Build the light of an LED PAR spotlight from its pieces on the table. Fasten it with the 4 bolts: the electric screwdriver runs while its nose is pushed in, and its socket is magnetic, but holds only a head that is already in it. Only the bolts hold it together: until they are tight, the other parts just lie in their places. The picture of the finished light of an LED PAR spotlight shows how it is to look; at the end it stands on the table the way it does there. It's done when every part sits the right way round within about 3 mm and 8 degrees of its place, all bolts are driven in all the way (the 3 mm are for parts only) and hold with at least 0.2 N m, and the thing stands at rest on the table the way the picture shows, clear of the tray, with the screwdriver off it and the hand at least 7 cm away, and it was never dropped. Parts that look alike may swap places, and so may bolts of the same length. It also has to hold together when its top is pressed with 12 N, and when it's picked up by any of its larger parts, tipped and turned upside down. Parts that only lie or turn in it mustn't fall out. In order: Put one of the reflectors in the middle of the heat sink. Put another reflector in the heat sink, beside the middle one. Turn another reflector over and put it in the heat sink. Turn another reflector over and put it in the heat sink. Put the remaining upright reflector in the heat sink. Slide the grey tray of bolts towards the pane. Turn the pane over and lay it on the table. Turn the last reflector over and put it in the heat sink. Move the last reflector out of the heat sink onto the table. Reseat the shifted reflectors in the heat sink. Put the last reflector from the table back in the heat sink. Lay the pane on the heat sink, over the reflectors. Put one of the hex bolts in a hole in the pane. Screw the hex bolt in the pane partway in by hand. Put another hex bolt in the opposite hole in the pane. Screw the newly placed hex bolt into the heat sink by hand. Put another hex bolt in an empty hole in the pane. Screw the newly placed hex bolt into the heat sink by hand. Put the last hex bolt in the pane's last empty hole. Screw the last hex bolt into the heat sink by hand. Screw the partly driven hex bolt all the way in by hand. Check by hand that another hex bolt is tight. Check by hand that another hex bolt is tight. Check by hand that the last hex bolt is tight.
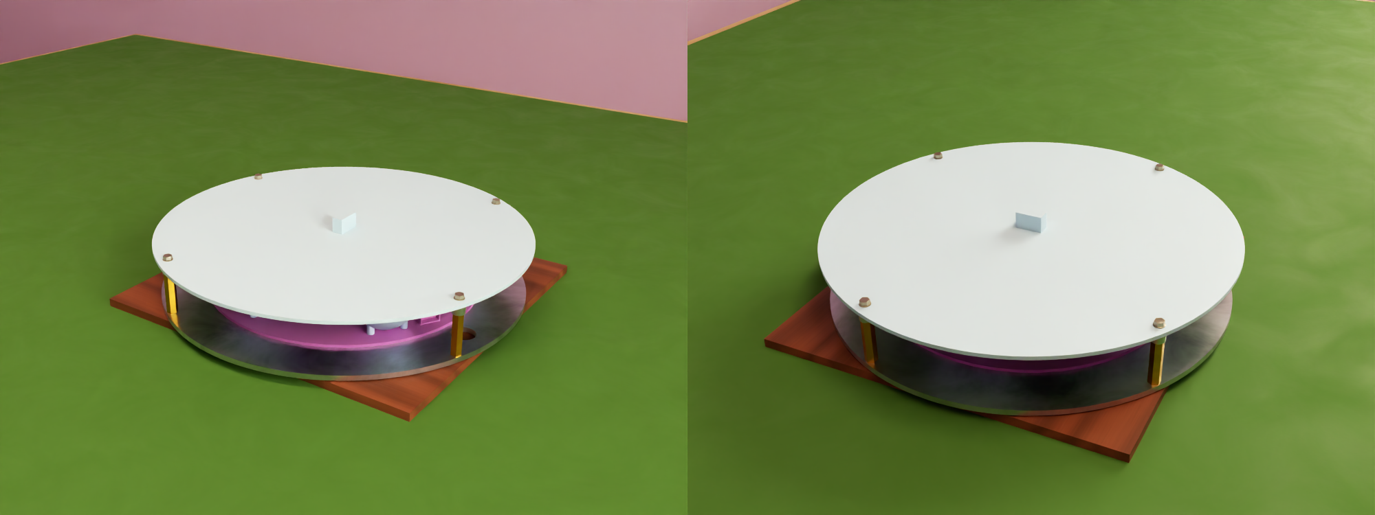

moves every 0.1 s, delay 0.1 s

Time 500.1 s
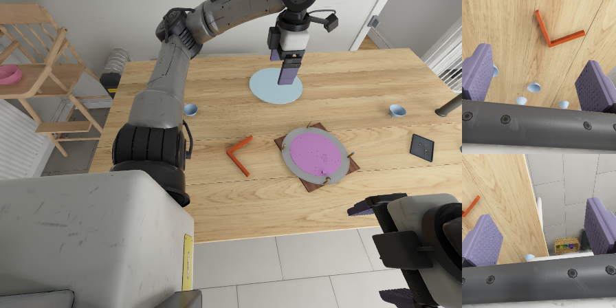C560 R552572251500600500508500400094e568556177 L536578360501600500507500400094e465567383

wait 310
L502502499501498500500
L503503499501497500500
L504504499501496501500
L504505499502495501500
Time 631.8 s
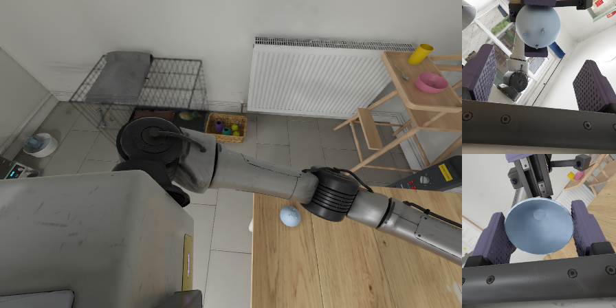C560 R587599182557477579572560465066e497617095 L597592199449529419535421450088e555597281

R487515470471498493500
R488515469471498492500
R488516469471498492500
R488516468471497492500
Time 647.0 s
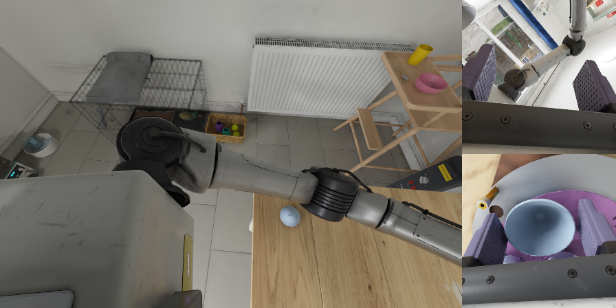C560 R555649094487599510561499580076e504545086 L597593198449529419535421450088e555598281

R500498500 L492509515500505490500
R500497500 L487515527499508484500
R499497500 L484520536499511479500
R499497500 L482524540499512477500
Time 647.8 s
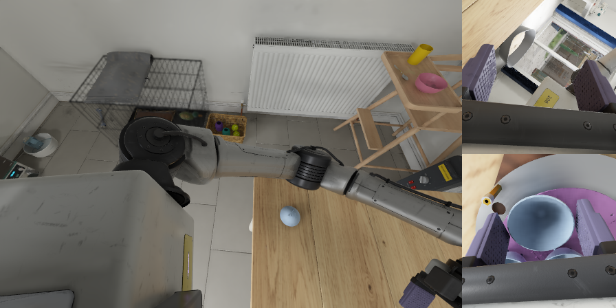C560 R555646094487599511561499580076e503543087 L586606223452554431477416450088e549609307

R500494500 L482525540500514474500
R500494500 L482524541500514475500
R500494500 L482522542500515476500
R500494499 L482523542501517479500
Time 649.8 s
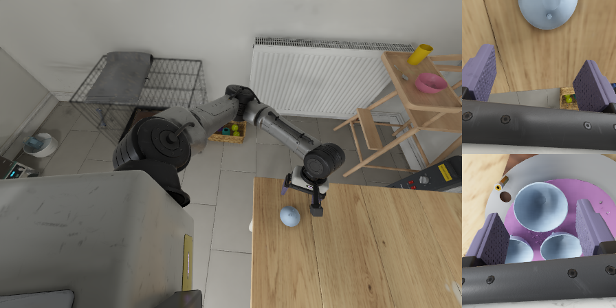C560 R555638094487599510561499580076e501537088 L556644292492597479406500535088e507610363

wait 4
R500499500
hold
hold
hold
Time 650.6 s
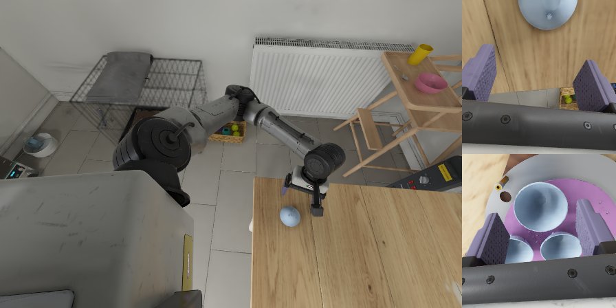C560 R555638094487599510561499580076e501537088 L556644292492597479406500535088e507610363

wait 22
L499500496502500499500
L497501489505500498500
L493502479508500497500
L489504470512500496500
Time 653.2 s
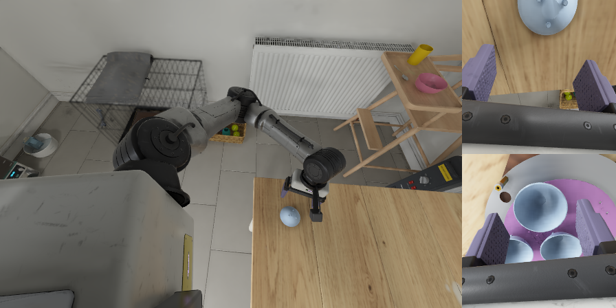C560 R555638094487599510561500580076e501537088 L554645287495599485406500535088e510612360

L488509471512500496500
L491517479509500497500
L494520490505500498500
R500501501 L497519496
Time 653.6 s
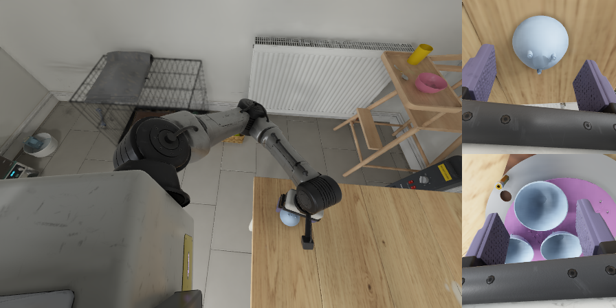C560 R555637094487599510561500580076e501537088 L550651279499600498406500535088e516618352

L499514499
L500510500
L500507501
L500506500
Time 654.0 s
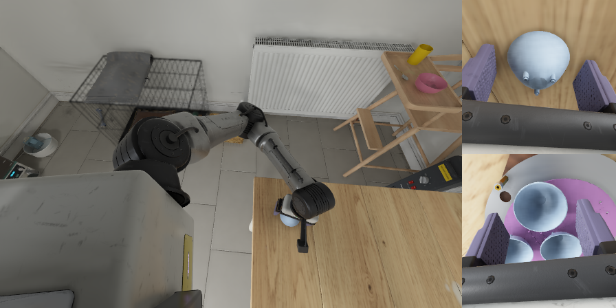C560 R555638094487599510561500580076e501537088 L550655278500600498406500535088e514619351

L500504500
L500503500
L500502500
hold
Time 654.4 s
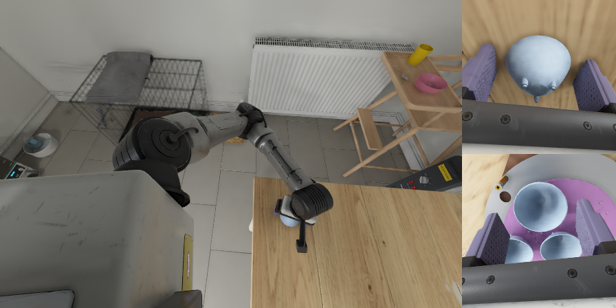C560 R555638094487599510561499580076e501537088 L550657278500600498406500535088e514620351

L500501500500500500475
hold
hold
hold
hold
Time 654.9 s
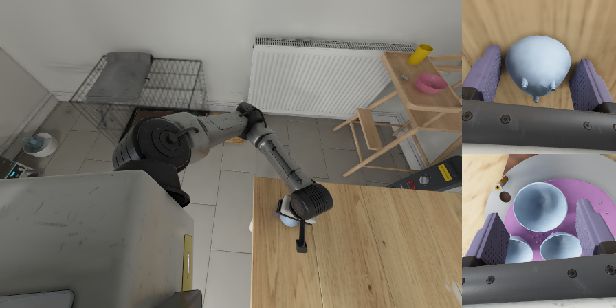C560 R555638094487599510561499580076e501537088 L550657278500600498406500535069e514620351

hold
L499501500500500500494
hold
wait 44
R500499502502502500512 L500498500
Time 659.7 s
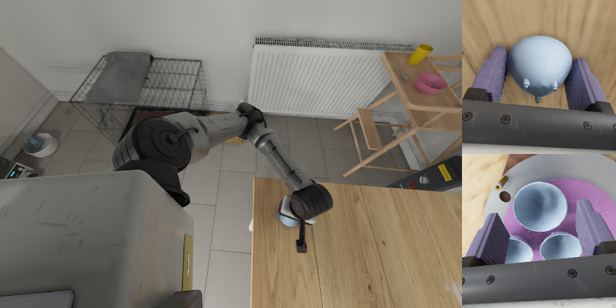C560 R555638094487599510561499580076e501537088 L550657278500600499406500535066e514620351

R501496508505506501500 L500491500
R502493515509512501500 L502482497499500500500
R504488523514518501500 L503473493497501501500
R504485529517522502500 L504469485494503501500e519483498
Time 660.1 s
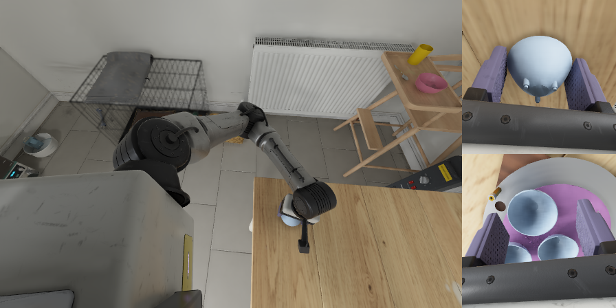C560 R556635099489596524572491568086e498538086 L551650277499600497407501536066e516618351

R505484532519524502500 L507471476491504501500e523482495
R507484533520524503500 L510476468488505501500
R507483531520524504500 L511481462486506501500
R506482529520523505500 L511483460486507501500
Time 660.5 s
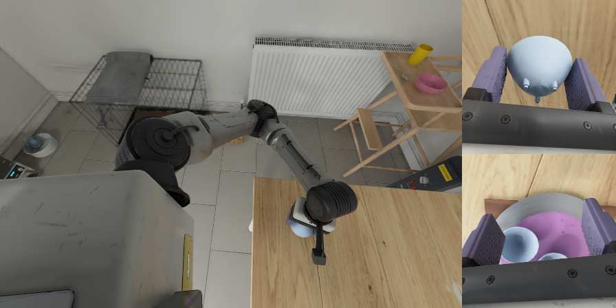C560 R558628112498585552591480536088e493541084 L554639265497598481409505542066e525614346

R506482530521522507500 L511483461486507501500
R506482531522520509500 L510482462486506501500
R506481531523519510500 L510482463485506501500
R506481531523518510500 L511482462485506501500
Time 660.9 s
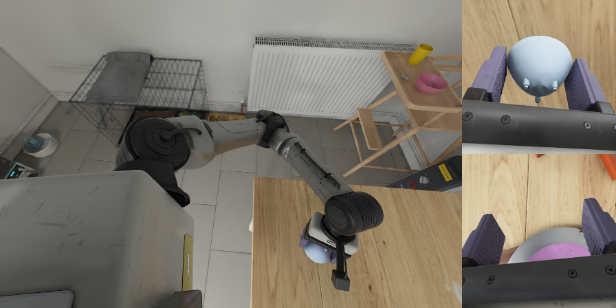C560 R561620125509566575599486501088e489544083 L558632249493592463413513548066e531616337

R506483530523517511500 L511481461485506501500
R506485530524516512500 L511481461486506501500
R506487531525514513500 L511481461486506500500
R506489532525512514500 L511481461485505499500
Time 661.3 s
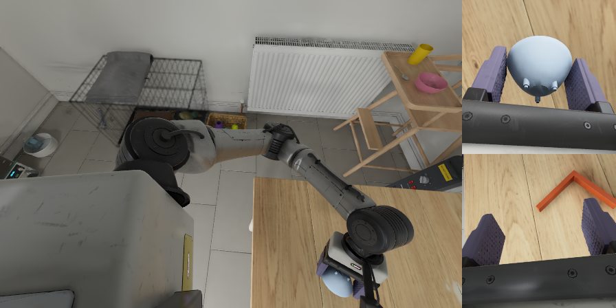C560 R563614138519540590597507477088e488551081 L563624232487583445418522552066e537617326

R506491532525511515500 L510481461485505499500
R506493531526509515500 L509482462485504498500
R505494531526507515500 L510481462485504498500
R505495531527505515500 L511480462485504498500
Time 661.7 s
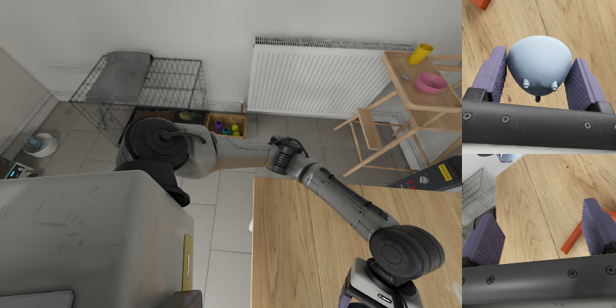C560 R565611151526510596588538472088e488566079 L567616216485570430422535552066e541619314

R506495531527504515500 L511479463485504498500
R506495530527502515500 L511480463485504498500
R506495530527500515500 L510482463485504498500
R506495531527499515500 L510483463485503498500
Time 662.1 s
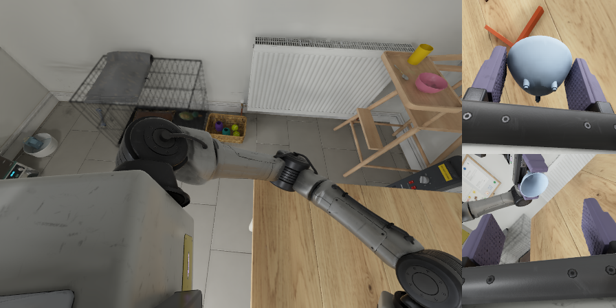C560 R568609164530479593576564490088e490588082 L571608201481554418426547548066e543620301

R507493533526498514500 L509483465486503498500
R508491532523498512500 L509484469487503498500
R509490528516499508500 L507488476490502498500
R508491521508500504500 L504492484493501499500
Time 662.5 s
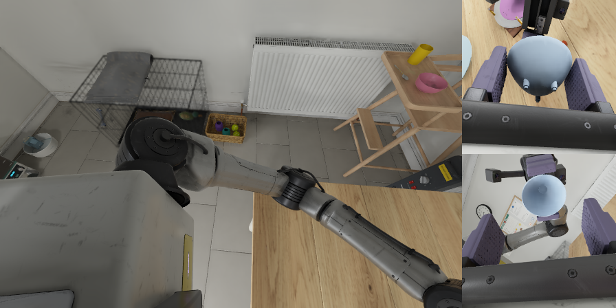C560 R571606177533455583565575514088e493609090 L575601188479539410429557541066e544621289

R504495511503500502500 L501496493
L500499498
hold
hold
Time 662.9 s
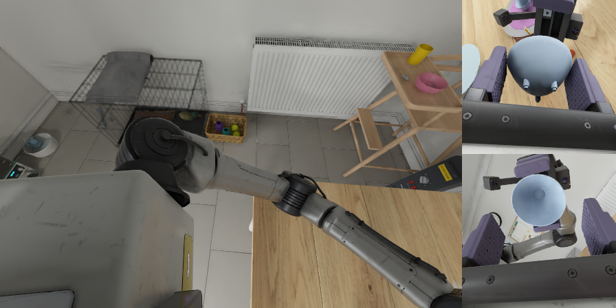C560 R572604180534454582563576517088e495611091 L575600186479536409430559540066e544621287

hold
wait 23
R502498504
R505494511499500501500
R506490516498501501500
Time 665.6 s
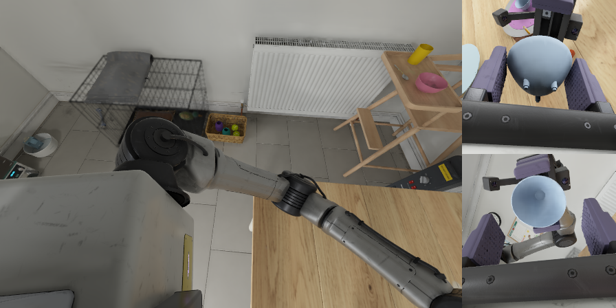C560 R573603182534454582563576516088e496612092 L575600186479536409429559540066e544621288

R506490516498501501500
R505492514
R504495510499500501500
R503497507
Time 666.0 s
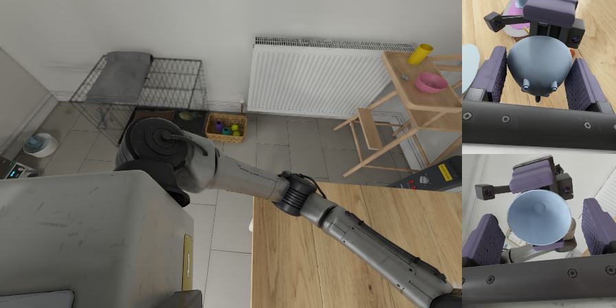C560 R575600188535456583562577514088e499614094 L575600186479536409430559540066e544621288

R502498504499500501500
R501498504
R501498503
R501499502
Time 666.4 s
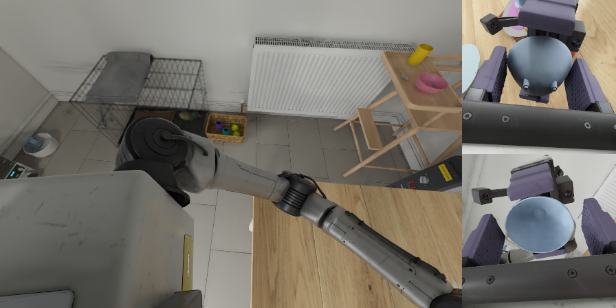C560 R576599189536457583562578513088e501614095 L575600186479536409430559540066e544621288

hold
hold
R500500500500500500467
hold
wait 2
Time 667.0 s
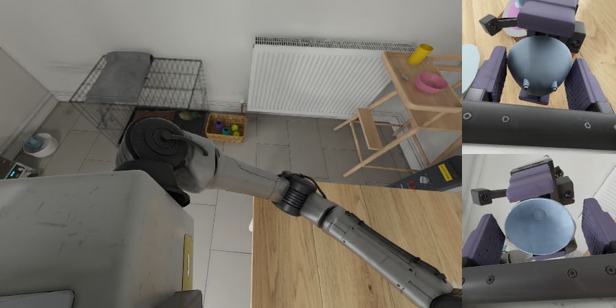C560 R576599190536457583562578513081e501614095 L575600186479536409430559540066e544621288

hold
hold
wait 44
L500500500500501500522
hold
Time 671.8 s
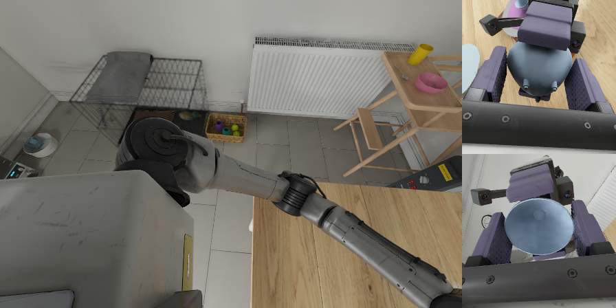C560 R576599190536457583562578513066e501614095 L575600186478536409430559540066e544621287

hold
hold
hold
hold
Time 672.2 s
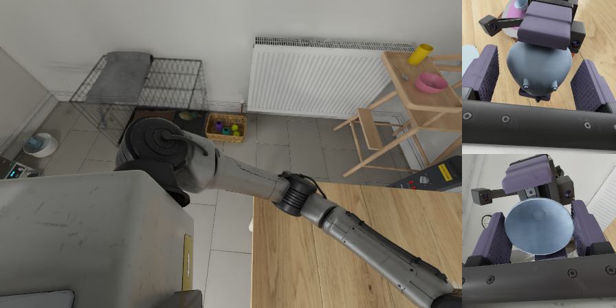C560 R576599190536457583562578513066e501614095 L575600186478536409430559541088e544621287

hold
R498502496 L501497506
R496505491 L503494514
R495506488 L504492519
R495506488499500500500 L504493518
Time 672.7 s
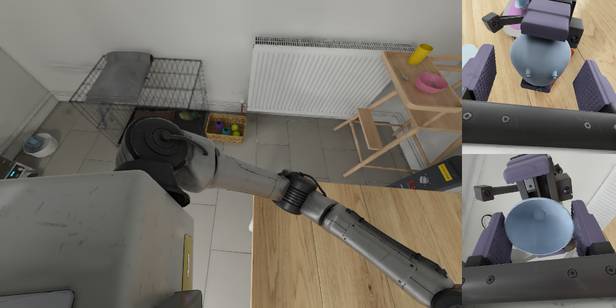C560 R575600187536457583562578513066e499613093 L576599190478536409430559540088e544620291

R497507484495500499500 L503495512
R500507478490499497500 L501498505
R503511469483499494500
R504514460477498492500
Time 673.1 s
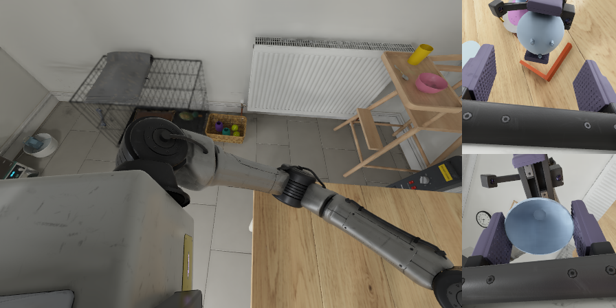C560 R574603179534465587564577506066e496602087 L577597194478536409430559541088e544620293

R504516454473498492500
R504516451472498492500
R505516450472498491500
R506515449472498491500
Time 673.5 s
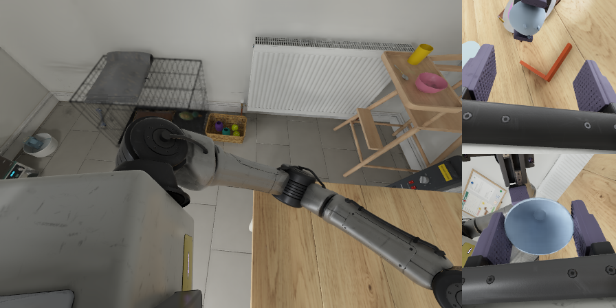C560 R576610160529496595572566480066e493583081 L577597194478536409430559541088e544620293

R506515450472498491500
R506516449471498491500
R506516449472496492500
R506516449472495493500
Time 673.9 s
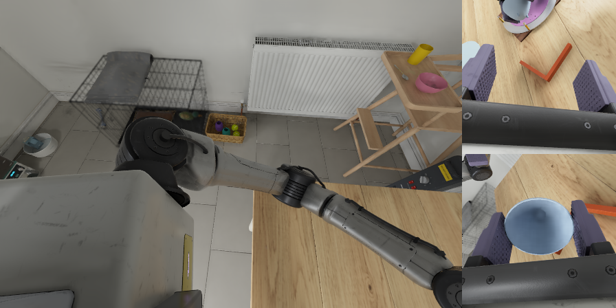C560 R578616138528531591581544460066e490574080 L577597194478536409430559541088e544620293

R505516450474491494500
R503517448475488495500
R503517448475485497500
R504516449475484498500
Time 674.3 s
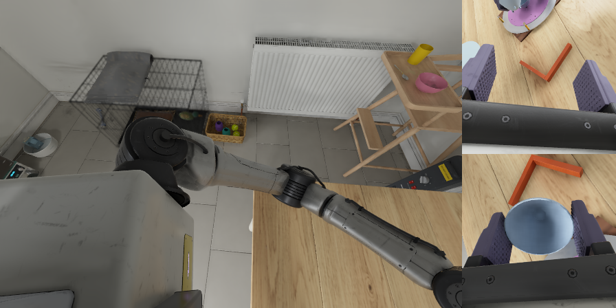C560 R580623116520561577589522460066e492575080 L577597194478536409430559541088e544620293

R505515449475483498500
R504514448475483498500
R503514447475483498500
R504514446475483498500
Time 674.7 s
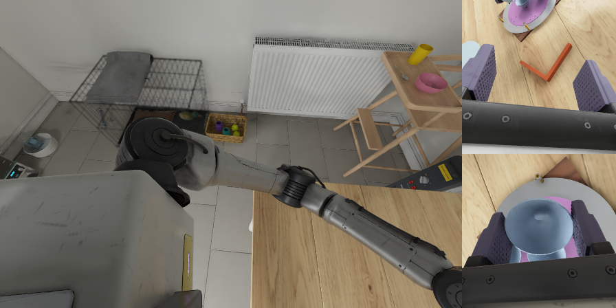C560 R581628094506584554597508477066e499582083 L577597194478536409430559541088e544620293

R505514450477484498500
R505514456479486498500
R504515468484489499500
R503516480489492499500
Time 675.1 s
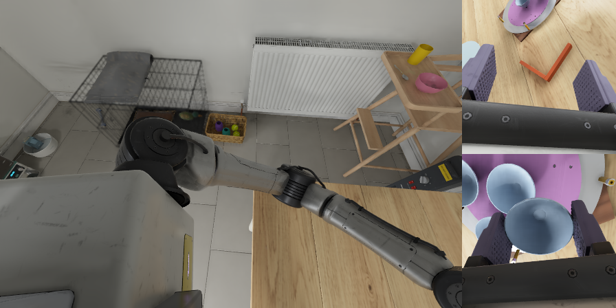C560 R583633074500597526600501496066e504585085 L577597194478536409430559541088e544620293

R503515490494495499500
R502513496
R501509499
R501506501
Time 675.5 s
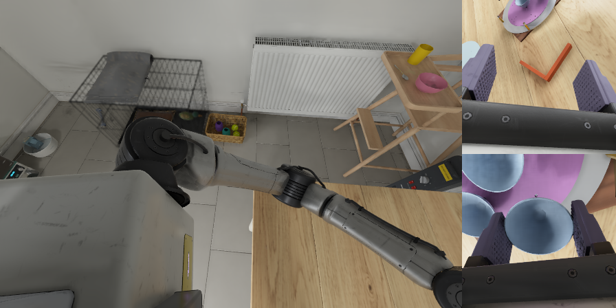C560 R583639070499598518600501502066e506587086 L577597194478536409430559541088e544620293

R501504501
R500504501
hold
hold
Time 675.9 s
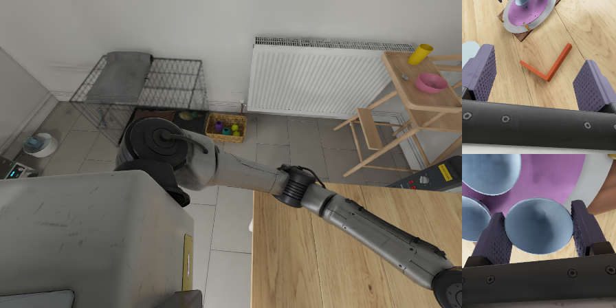C560 R583641070499598519600501502066e506587086 L577597194478536409430559541088e544620293

hold
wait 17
R500504498503500497500
R499508497507500495500
R499511496509500494500
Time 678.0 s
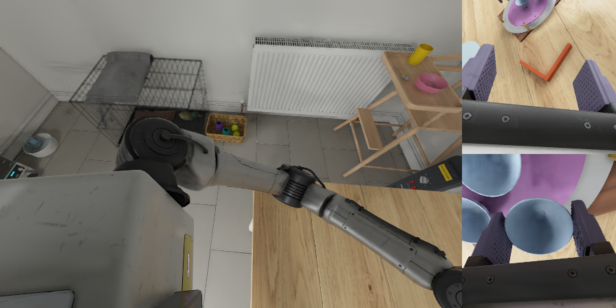C560 R583642070502598521600498502066e505588086 L577597194478536409430559541088e544620293

R499511497507500495500
R500510498504500497500
R500506500502500499500
R501504500
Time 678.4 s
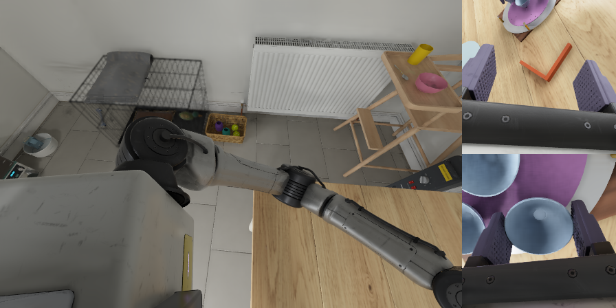C560 R583646069507595530600492502066e505589086 L577597194478536409430559541088e544620293

R500503500
R500502499
R500501498
R500501499
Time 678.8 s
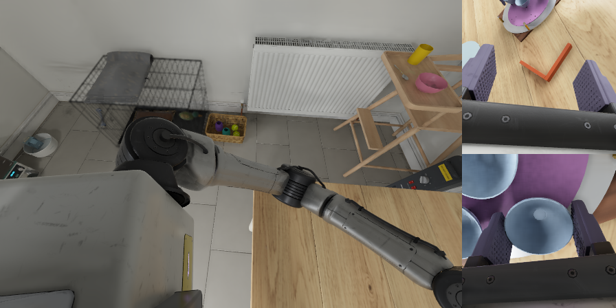C560 R583647068507595530600492502066e506590086 L577597194478536409430559541088e544620293

R498501501
R499500500
R500500499
R499500499
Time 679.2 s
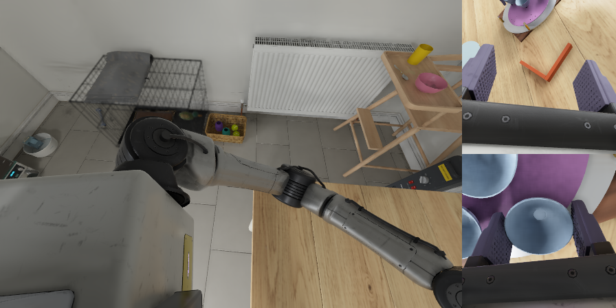C560 R583647068507595530600492502066e506590086 L577597194478536409430559541088e544620293

R498500500
R499500499
R500500498
hold
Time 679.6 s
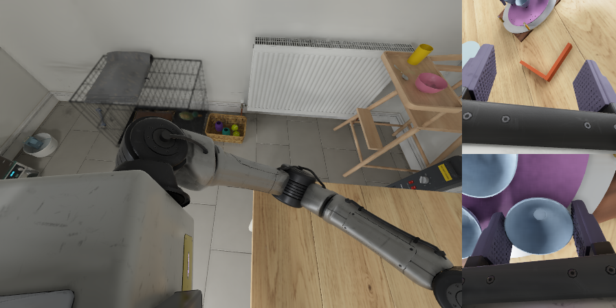C560 R583647068507595531600492502066e506590086 L577597194478536409430559541088e544620293

R498500499
R499501500498500501500
R500501500
R500501500496500503500
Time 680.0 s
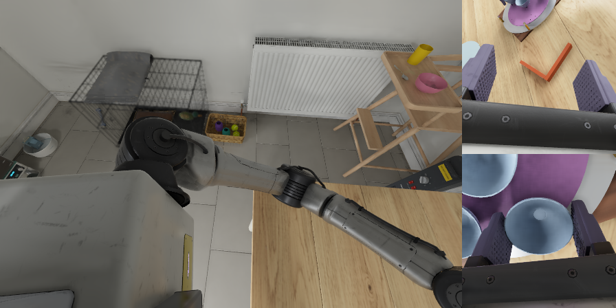C560 R583647068507595530600493502066e506590086 L577597194478536409430559541088e544620293

R500501501494500503500
R500501501492499504500
R500501502493498503500
R500501502494498503500
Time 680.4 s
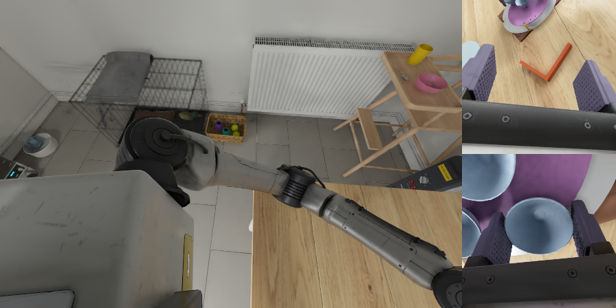C560 R583648069502598521600497503066e506590087 L577597194478536409430559541088e544620293

R500501502495498503500
R500502501497502503500
R501502501499506501500
R500501501500503500500
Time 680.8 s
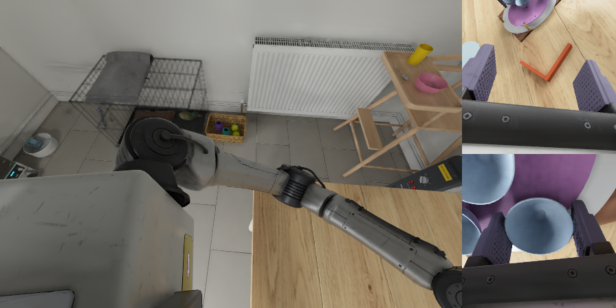C560 R584648069498599515600501502066e507590087 L577597194478536409430559541088e544620293

R499502501500496500500
R499502500500497500500
R499502500500502500500
R499502500501503500500
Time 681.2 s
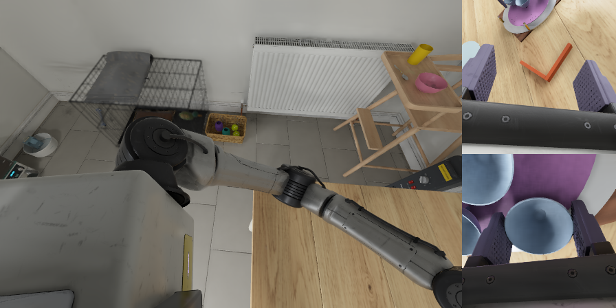C560 R584648069499599515600501503066e507590087 L577597194478536409430559541088e544620293

R500502500501500500500
hold
hold
R499502500
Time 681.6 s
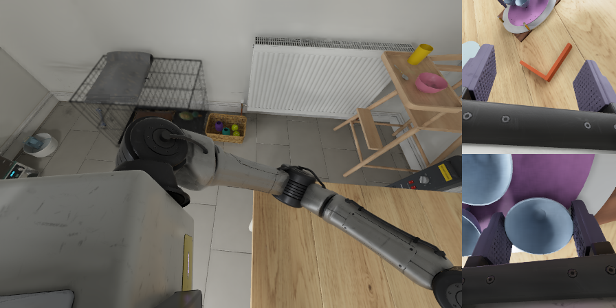C560 R584648069499599516600500502066e507590087 L577597194478536409430559541088e544620293

hold
R499502500500500500500
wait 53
R499502500500500500514
R499502500500500500510
hold
hold
hold
